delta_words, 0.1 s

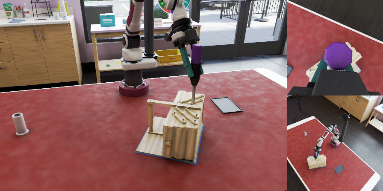R 164 280 725, 26 87 -43, -86 0 -51, 31. Camera 570, -1 45 90, 100 2 0

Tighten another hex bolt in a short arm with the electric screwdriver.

R left 15 down 2 near 2 tipaway 0 close 31
